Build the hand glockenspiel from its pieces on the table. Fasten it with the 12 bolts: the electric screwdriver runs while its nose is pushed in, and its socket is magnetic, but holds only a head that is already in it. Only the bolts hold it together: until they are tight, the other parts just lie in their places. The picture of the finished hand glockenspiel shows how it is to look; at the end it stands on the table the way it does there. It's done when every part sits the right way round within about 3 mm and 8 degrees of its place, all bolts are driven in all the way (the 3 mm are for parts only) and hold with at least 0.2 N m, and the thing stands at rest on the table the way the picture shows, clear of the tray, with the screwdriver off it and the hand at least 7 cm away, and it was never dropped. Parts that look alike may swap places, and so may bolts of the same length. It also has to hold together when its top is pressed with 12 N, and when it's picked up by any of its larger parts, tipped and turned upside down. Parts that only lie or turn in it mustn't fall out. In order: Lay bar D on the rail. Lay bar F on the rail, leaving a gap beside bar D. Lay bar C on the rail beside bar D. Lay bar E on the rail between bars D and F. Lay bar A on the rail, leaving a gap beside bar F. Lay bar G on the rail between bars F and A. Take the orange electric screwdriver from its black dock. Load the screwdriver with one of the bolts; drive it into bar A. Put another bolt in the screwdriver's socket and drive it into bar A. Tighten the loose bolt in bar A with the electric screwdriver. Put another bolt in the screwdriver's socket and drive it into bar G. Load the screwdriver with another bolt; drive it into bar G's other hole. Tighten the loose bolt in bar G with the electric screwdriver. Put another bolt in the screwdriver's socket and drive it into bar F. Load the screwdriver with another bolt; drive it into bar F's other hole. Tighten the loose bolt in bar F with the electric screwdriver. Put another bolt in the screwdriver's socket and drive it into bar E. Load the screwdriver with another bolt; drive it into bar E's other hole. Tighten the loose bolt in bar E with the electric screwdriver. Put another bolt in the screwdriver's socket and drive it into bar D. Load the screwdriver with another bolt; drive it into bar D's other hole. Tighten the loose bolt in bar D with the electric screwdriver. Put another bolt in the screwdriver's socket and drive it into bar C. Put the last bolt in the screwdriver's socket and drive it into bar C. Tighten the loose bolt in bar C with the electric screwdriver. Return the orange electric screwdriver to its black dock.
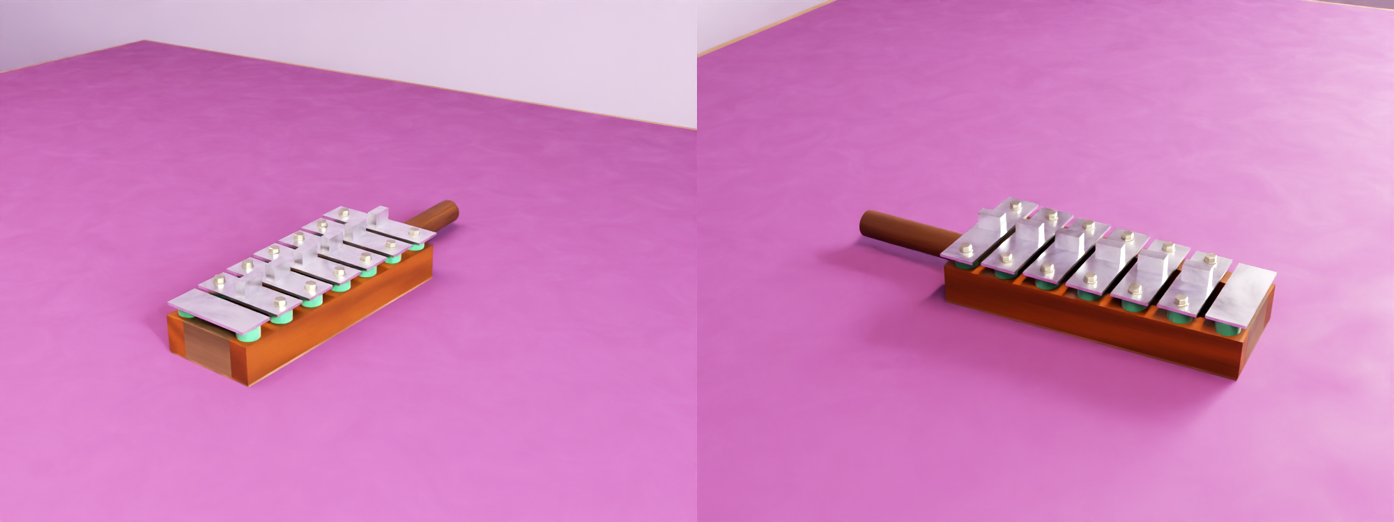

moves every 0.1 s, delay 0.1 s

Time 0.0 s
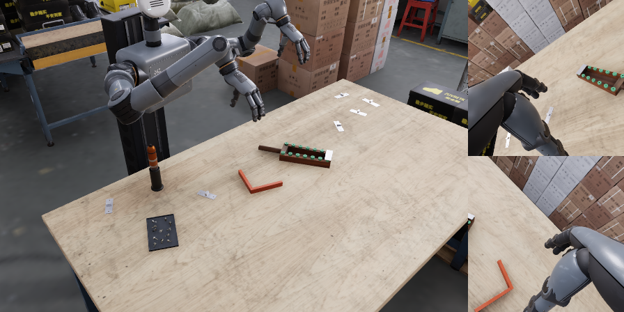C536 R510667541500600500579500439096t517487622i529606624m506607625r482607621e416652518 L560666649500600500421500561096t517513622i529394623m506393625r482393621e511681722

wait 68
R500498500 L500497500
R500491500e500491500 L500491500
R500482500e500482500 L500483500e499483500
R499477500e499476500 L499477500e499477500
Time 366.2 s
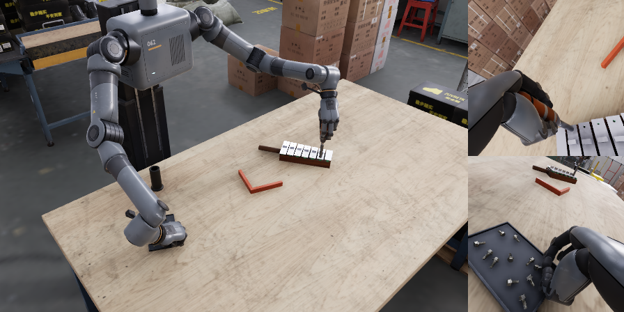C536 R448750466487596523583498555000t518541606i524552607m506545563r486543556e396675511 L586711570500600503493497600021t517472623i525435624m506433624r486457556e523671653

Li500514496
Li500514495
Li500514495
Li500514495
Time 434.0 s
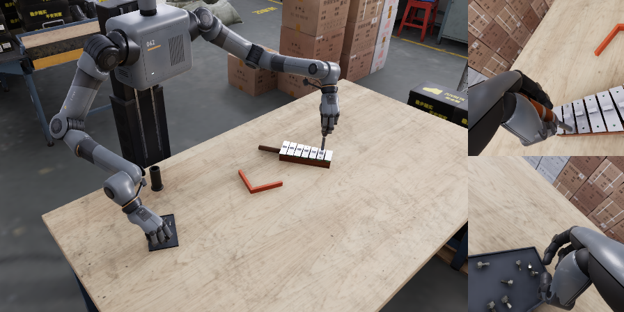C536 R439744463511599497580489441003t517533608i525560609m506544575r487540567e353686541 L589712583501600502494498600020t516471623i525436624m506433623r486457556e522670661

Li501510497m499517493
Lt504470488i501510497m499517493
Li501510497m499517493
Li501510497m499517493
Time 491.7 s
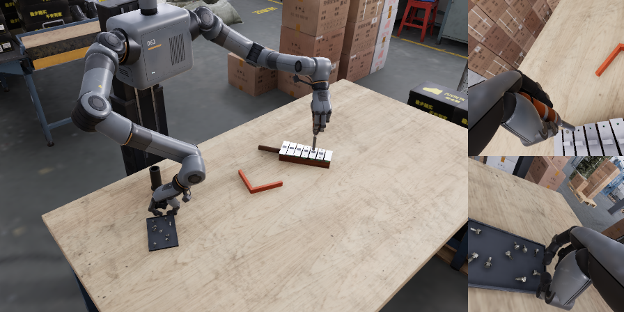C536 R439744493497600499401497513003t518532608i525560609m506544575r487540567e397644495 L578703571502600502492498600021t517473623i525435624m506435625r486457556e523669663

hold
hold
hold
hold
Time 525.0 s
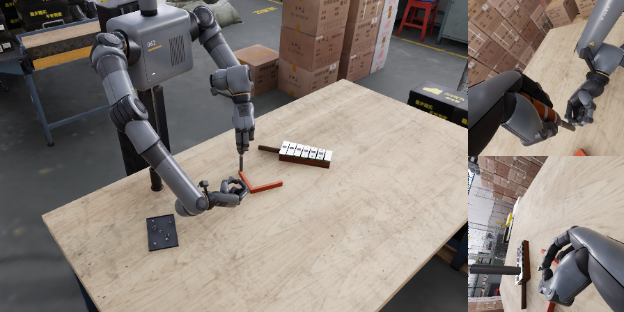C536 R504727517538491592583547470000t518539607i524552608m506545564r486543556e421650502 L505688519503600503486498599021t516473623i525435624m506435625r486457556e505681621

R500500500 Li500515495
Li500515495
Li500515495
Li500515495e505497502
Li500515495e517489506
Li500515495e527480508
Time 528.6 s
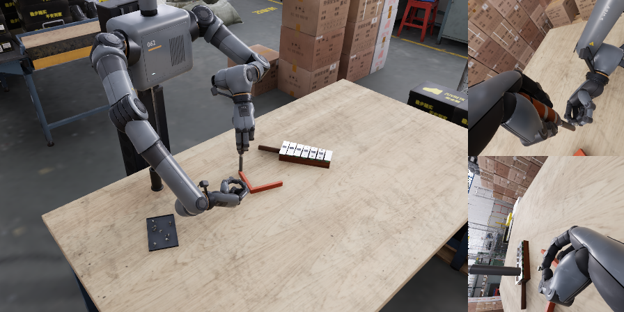C536 R504727517538491592583547470000t518539607i524552608m506545564r486543556e421650502 L505688519502600503486498599021t516473623i525435624m506435625r486457556e522667626

Li500514495
Rt500503500 Li500514496
L499502497i500514496
Rt501503499 L498506494i500514495
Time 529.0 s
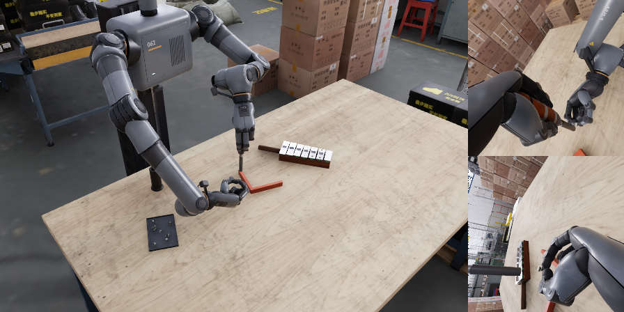C536 R504727517538491592583547470000t517540608i524551607m506545564r486543556e421650502 L505689519502600503486498599021t516473623i525435624m506435625r486457556e521667625

Rt501504498i500498500 L497508493500499499500i500514495
L497508493i500514495
Ri500497499 L500497502500500500500i500514495
Rt501504498 Li500514495
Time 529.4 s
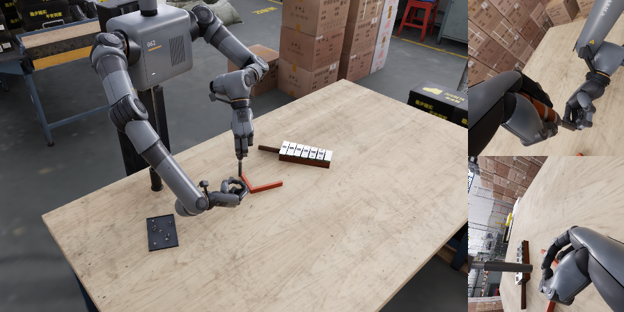C536 R504727517538491592583547470000t517541607i524551608m506545564r486543556e421650502 L504691517503600503485497599021t516473623i525435624m506435625r486457556e520667624

L501496503i500514495
Li500514495
Li500514495
Li500514495
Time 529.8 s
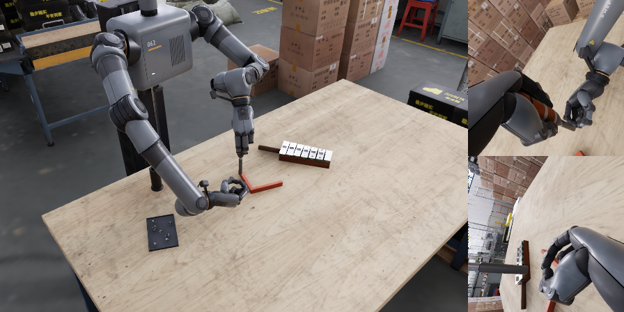C536 R504727517538491592583547470000t517541607i524551608m506545564r486543556e421650502 L505691517502600503485497599021t516473623i525435624m506435625r486457556e521667624

Li500514496
Li500514496
Li500514495
Li500514495
Li500514495
Li500514495
Li500514495
Li500514495
Li500514495
Li500514495
Li500514496
Li500514496
Li500514495
R500501500t501503499i500498499 Li500514495
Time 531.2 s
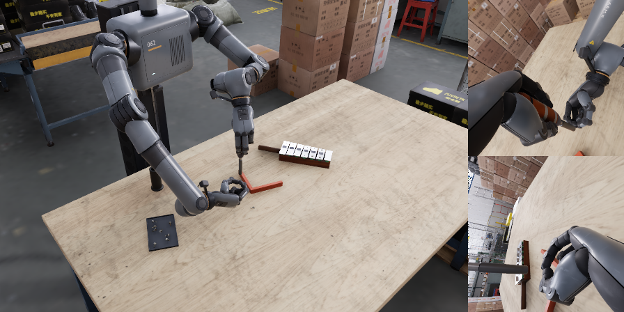C536 R504727517538491592583547470000t517541607i524551608m506545564r486543556e421650502 L505691517502600503485497599021t516473623i525435624m506435625r486457556e521667624

R500502500t501502499m500500501r500500501 Li500514495
R500503501m500500502r500499502 Li500514495
R499504500m500499502 Li500514495
R499505499i500499500m500499502r500499502 Li500514495
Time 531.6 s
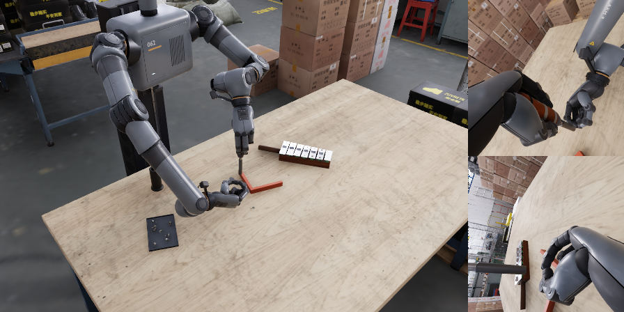C536 R504728517538491592583547470000t517541607i524551608m506545565r487542558e422651503 L505691517502600503485497599021t516473623i525435624m506435625r486457556e521667624

R499505498m500499502r500500502 Li500514495
R498504496m500500502 Li500514495
R497503494r500500501 Li500514496
R497502496t500502499m500500501 Li500514496
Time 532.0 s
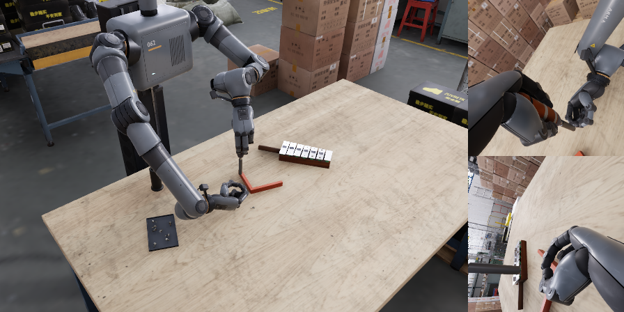C536 R503730515538491592583547470000t517541607i524551608m506544567r487542560e422654504 L505691517502600503485497599021t516473623i525435624m506435625r486457556e521667624

Li500514495
Rm500500501r500500501 Li500514495
Li500514495
Li500514495
Li500514495
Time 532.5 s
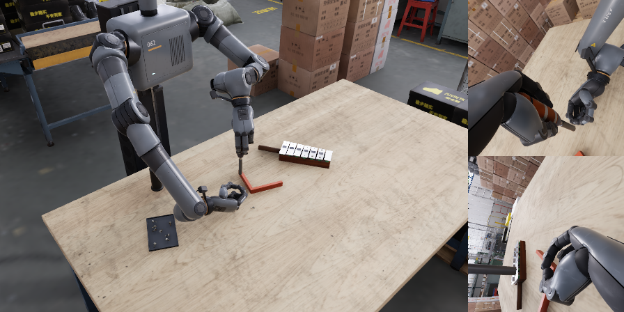C536 R503731514538491592583547470000t517541607i524551608m506544569r487542561e422654504 L505691517502600503485497599021t516473623i525435624m506435625r486457556e521667624

Li500514495
Li500514496
Li500514496
Li500514496
Li500514495m500517492
Li500514495
Li500514495
Li500514495
Li500514495
Li500514496
Li500514496
Li500514496
Lt503469488i500514495
Li500514495
Li500514495
Li500514495
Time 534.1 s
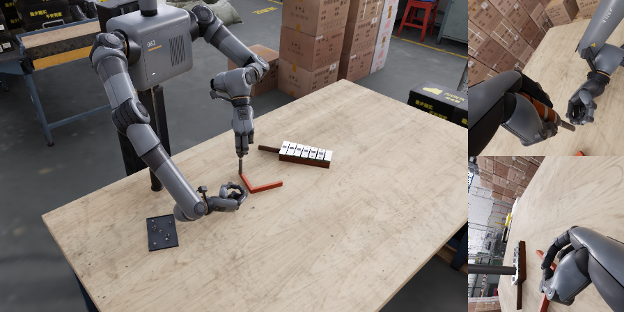C536 R503731514538491592583547470000t517541607i524551608m506544569r487542561e422654504 L505691517502600503485497599021t516473623i525435624m506435625r486457556e521667624

Li500514495
Li500514495
Li500514496
Lt504469488i500514496
Li500514495
Li500514495
Li500514495
Li500514495
Li500514495
Li500514495
Li500514496
Li500514496
Li500514495
Li500514495
Li500514495
Li500514495
Li500514495
Li500514495
Li500514496
Li500514496
Li500514496
Li500514495
Li500514495
Li500514495
Lt505469488i500514495
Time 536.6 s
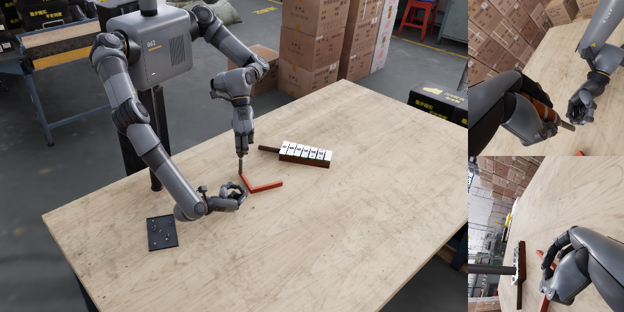C536 R503731514538491592583547470000t517541607i524551608m506544569r487542561e422654504 L505691517502600503485497599021t516473623i525435624m506435625r486457556e521667624

Li500514495
Li500514495
Lt504469488i500514496
Li500514496
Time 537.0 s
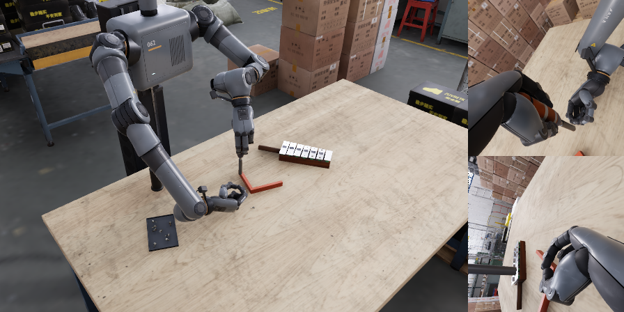C536 R503731514538491592583547470000t517541607i524551608m506544569r487542561e422654504 L505691517502600503485497599021t517473623i525435624m506435625r486457556e521667624

Li500514496
Lt503469488i500514495
Li500514495
Li500514495
Li500514495
Li500514495
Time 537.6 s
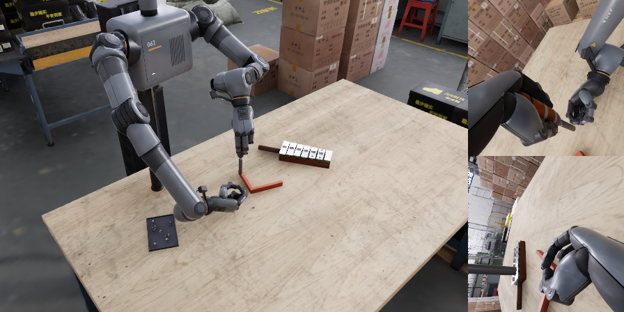C536 R503731514538491592583547470000t517541607i524551608m506544569r487542561e422654504 L505691517502600503485497599021t516473623i525435624m506435625r486457556e521667624

Li500514496
Li500514496
Li500514496
Li500514495
Li500514495
Li500514495
Li500514495
Li500514496
Li500514496
Li500514496
Li500514495
Li500514495
Li500514495
Li500514495
Li500514495
Li500514496
Li500514496
Li500514496
Li500514495
Li500514495
Li500514495
R501499499502501501500t502507497i500494497 L502498505500501500500i500514495
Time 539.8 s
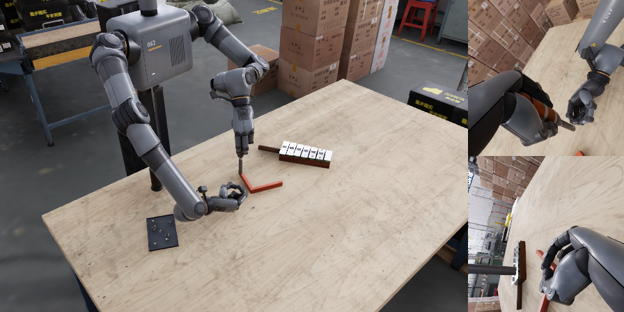C536 R503731514538491592583547470000t517541607i524551608m506544569r487542561e422654504 L505691517502600503485497599021t516473623i525435624m506435625r486457556e521667624

R502497498504504502500t503512493i499489493 L506498511500502500500i500514496
R504495497507507503500t502510494i499491494 L511499519499504501500i500514496
R507493495512510504500t502505497i500496497m500500503r500499503 L515499527499506501500i500514496
R508491494516513503500t501495500i500505500m500500505r500499505 L520498535500507501500i500514495
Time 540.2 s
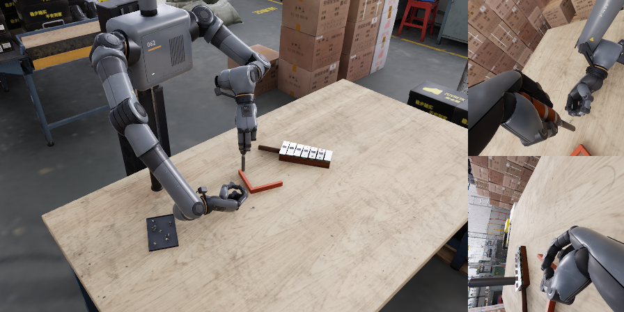C536 R505728513547482586578554468000t516542606i524550608m506544569r487541562e420653503 L509690525502600502491498600021t516473623i525435624m506435625r486457556e523668633

R508490492518515502500t501496501i500505501m500500506r500499505 L523498541500508501500i500514495
R508490492520516501500t501493501i501507501 L525498544499508501500i500514495
R509490492521517502500t500498501i500503501 L526497545499508501500i500514495
R509490491521517503500t500495501i500505501 L525497545500509501500i500514495
